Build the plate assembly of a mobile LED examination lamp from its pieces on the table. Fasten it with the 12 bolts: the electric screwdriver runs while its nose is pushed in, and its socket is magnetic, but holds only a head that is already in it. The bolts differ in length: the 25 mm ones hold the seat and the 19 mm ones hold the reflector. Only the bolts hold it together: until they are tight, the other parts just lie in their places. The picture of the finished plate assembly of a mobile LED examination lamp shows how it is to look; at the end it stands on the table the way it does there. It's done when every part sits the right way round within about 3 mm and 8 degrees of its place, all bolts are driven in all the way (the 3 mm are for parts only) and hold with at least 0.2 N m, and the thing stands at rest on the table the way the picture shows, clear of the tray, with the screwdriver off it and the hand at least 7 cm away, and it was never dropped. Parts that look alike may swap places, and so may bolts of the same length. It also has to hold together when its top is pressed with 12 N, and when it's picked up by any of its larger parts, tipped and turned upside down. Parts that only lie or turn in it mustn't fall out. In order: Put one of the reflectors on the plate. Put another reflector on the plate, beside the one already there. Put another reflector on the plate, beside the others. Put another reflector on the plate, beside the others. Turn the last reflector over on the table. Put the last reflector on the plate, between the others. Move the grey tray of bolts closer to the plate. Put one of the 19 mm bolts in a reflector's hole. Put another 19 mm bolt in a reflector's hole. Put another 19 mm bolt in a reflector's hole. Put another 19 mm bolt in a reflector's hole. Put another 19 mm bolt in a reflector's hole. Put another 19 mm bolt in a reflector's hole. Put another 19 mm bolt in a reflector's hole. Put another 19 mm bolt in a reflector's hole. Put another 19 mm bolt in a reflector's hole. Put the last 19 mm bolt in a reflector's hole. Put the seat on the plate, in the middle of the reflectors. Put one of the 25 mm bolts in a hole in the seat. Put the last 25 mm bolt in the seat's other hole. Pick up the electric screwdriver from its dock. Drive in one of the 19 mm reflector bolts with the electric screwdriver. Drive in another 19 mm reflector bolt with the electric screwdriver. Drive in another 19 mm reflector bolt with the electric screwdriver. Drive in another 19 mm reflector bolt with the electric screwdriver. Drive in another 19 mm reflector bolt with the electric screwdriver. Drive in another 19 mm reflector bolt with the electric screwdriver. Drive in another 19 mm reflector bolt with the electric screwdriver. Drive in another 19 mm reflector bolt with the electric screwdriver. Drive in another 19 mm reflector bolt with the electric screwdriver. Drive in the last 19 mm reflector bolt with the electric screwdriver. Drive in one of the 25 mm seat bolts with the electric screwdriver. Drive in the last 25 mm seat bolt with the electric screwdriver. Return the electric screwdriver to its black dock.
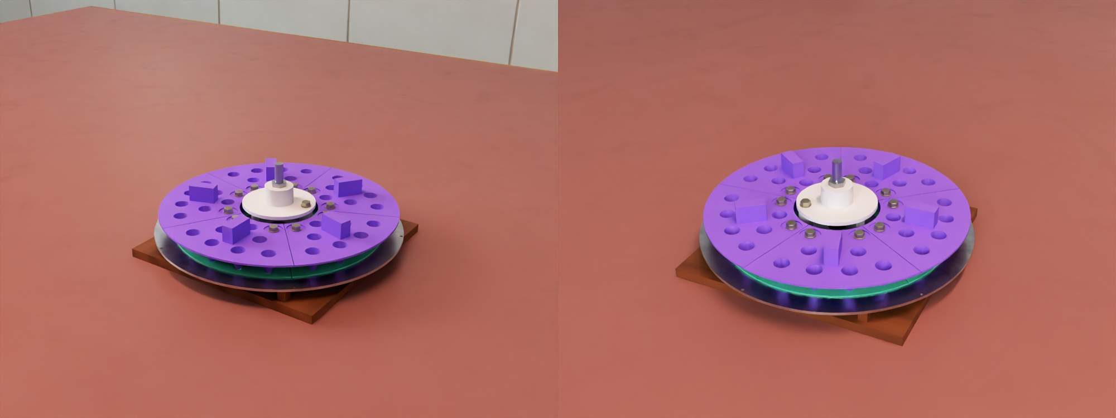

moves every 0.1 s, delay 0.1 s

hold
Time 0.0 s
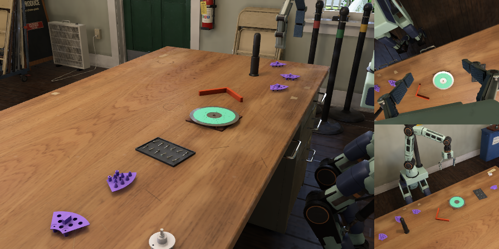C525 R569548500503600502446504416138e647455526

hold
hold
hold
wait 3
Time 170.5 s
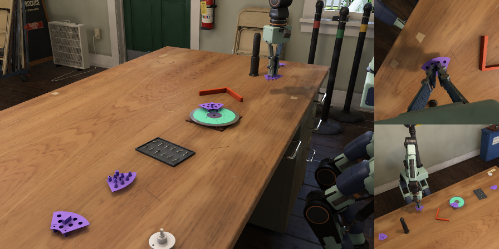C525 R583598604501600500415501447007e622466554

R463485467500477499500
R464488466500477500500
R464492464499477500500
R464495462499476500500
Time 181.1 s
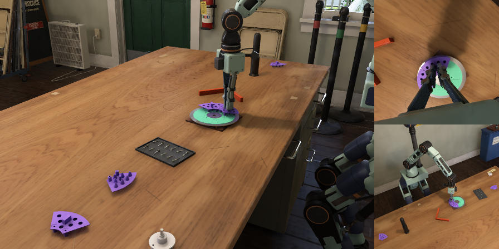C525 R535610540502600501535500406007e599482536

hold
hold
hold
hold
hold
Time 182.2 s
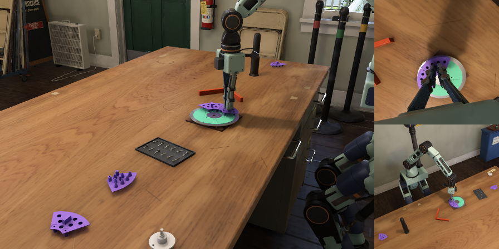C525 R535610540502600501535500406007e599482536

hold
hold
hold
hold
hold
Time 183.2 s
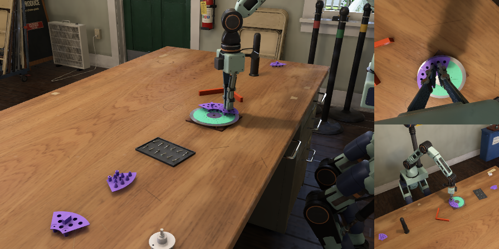C525 R535610540502600501535500406007e599482536

hold
hold
hold
hold
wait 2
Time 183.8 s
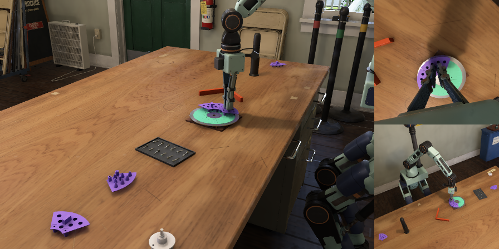C525 R535610540502600501535500406007e599482536

hold
hold
hold
hold
hold
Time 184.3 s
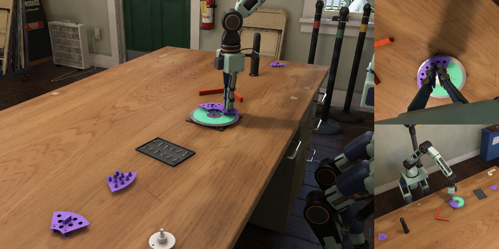C525 R535610540502600501535500406007e599482536

hold
hold
hold
hold
hold
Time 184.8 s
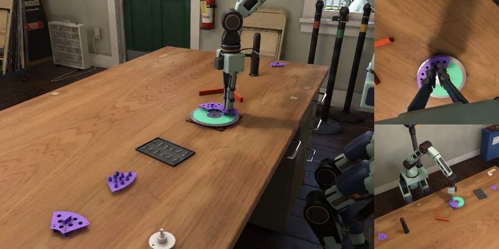C525 R535610540502600501535500406007e599482536

hold
hold
hold
hold
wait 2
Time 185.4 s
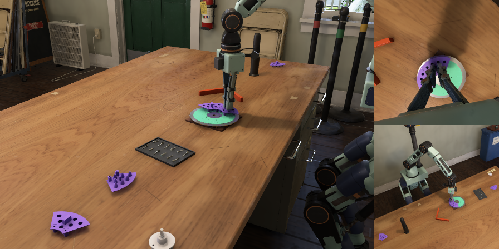C525 R535610540502600501535500406007e599482536

hold
hold
hold
hold
hold
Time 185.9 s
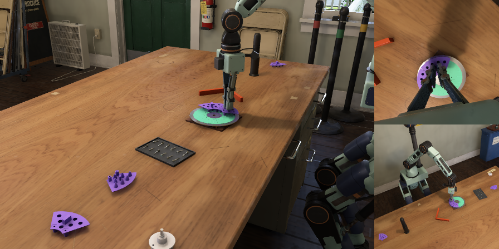C525 R535610540502600501535500406007e599482536

hold
hold
hold
hold
hold
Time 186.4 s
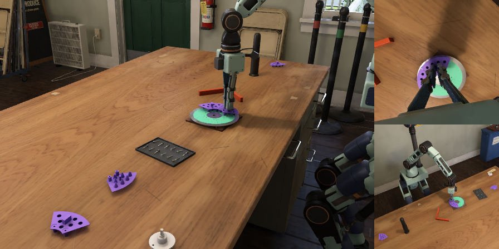C525 R535610540502600501535500406007e599482536

hold
hold
hold
hold
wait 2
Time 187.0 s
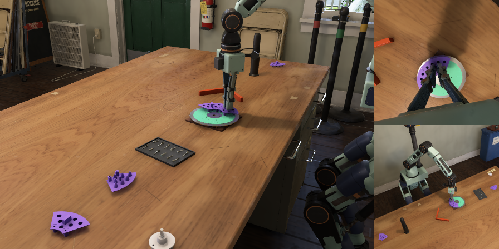C525 R535610540502600501535500406007e599482536

hold
hold
hold
hold
hold
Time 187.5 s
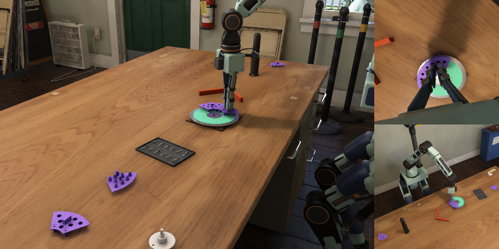C525 R535610540502600501535500406007e599482536

hold
hold
hold
hold
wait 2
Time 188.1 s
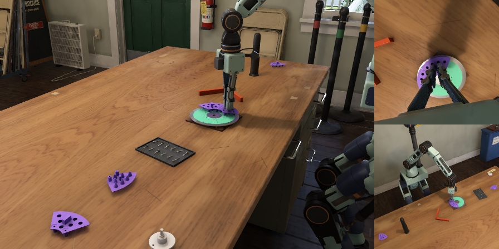C525 R535610540502600501535500406007e599482536

hold
hold
hold
R500501500
hold
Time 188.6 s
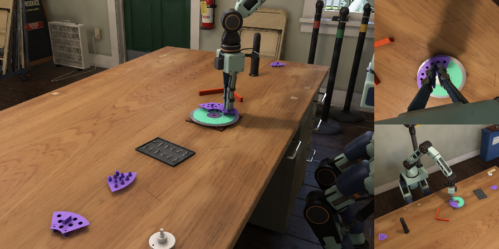C525 R535610540502600501535500406007e599482536

hold
hold
hold
hold
hold
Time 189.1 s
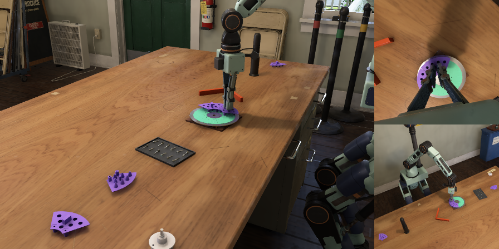C525 R535610540502600501535500406007e599482536

hold
hold
hold
hold
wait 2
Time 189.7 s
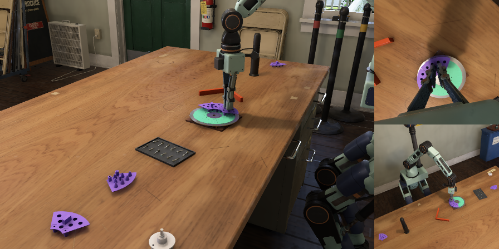C525 R535610540502600501535500406007e599482536

hold
hold
hold
hold
hold
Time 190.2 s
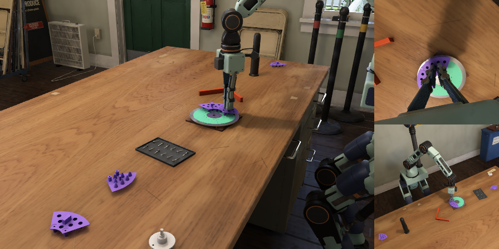C525 R535610540502600501535500406007e599482536

hold
hold
hold
hold
hold
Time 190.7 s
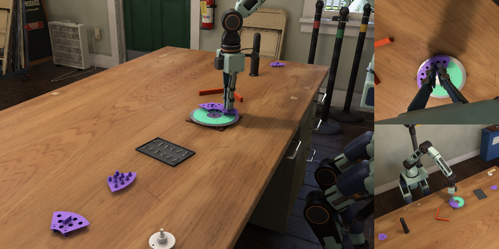C525 R535610540502600501535500406007e599482536

hold
hold
hold
hold
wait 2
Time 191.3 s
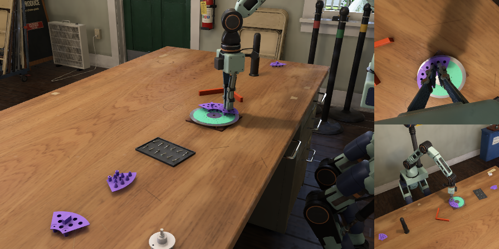C525 R535610540502600501535500406007e599482536

hold
hold
hold
hold
hold
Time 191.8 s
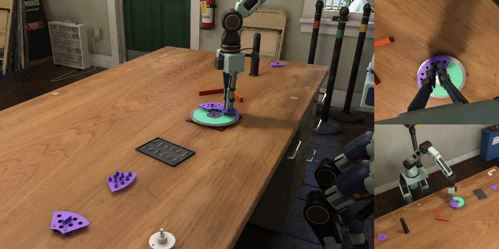C525 R535610540502600501535500406007e599482536

hold
hold
hold
hold
hold
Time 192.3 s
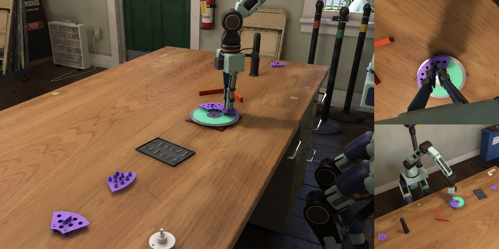C525 R535610540502600501535500406007e599482536

hold
hold
hold
hold
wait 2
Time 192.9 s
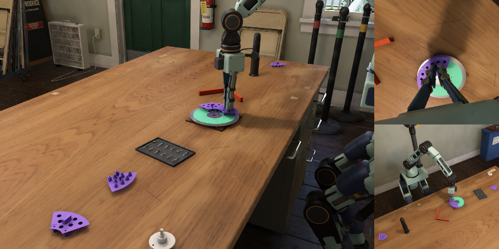C525 R535610540502600501535500406007e599482536

hold
hold
hold
hold
hold
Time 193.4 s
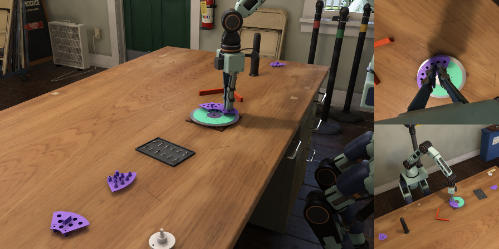C525 R535610540502600501535500406007e599482536

hold
hold
hold
hold
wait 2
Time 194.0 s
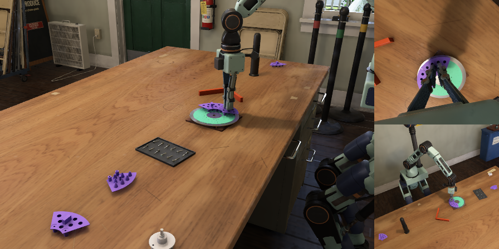C525 R535610540502600501535500406007e599482536

hold
hold
hold
hold
hold
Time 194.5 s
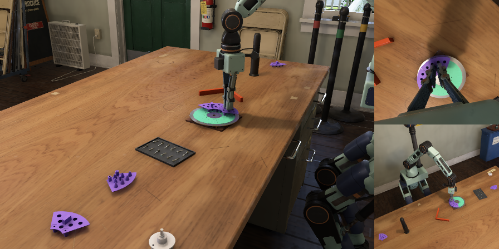C525 R535610540502600501535500406007e599482536

hold
hold
hold
hold
hold
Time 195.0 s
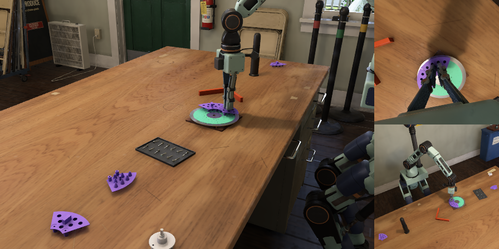C525 R535610540502600501535500406007e599482536

hold
hold
hold
hold
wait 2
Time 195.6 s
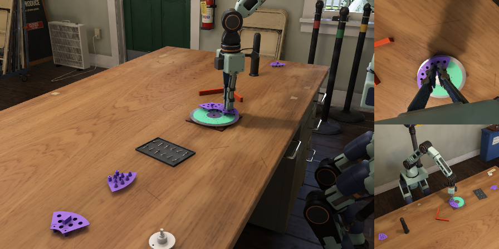C525 R535610540502600501535500406007e599482536

hold
hold
hold
hold
hold
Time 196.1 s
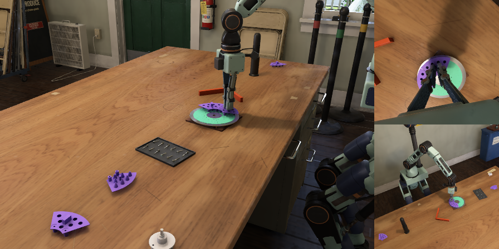C525 R535610540502600501535500406007e599482536

hold
hold
hold
hold
hold
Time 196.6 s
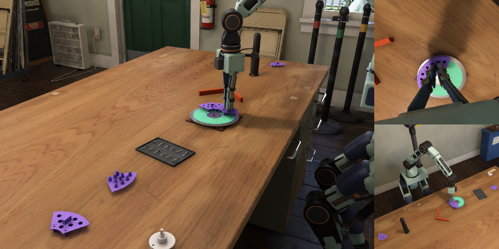C525 R535610540502600501535500406007e599482536

hold
hold
hold
R500501500500500500508
hold
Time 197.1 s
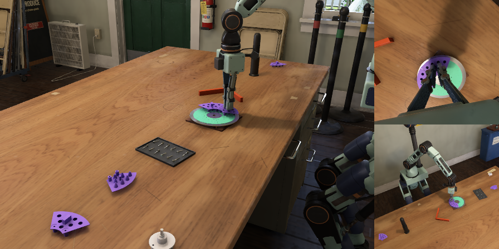C525 R535610540502600501535500406009e599482536

hold
hold
hold
hold
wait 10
